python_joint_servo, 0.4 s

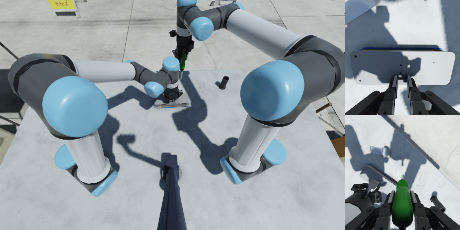R joints 22 16 86 102 90 -18, 563 -69 251, 0 0 -100, 64 -77 0, 31. L joints 36 20 111 131 91 -141, 419 -5 65, 0 0 -100, 5 -100 0, 18. Camera -96 -1 845, 46 -1 -89, -2 -100 0
right.servo_j([0.389, 0.273, 1.507, 1.783, 1.573, -0.310])
right.gripper.move(0.031)
left.servo_j([0.629, 0.346, 1.939, 2.281, 1.580, -2.465])
left.gripper.move(0.018)

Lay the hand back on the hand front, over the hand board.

right.servo_j([0.389, 0.273, 1.505, 1.781, 1.573, -0.310])
right.gripper.move(0.021)
left.servo_j([0.632, 0.350, 1.941, 2.290, 1.581, -2.464])
left.gripper.move(0.009)
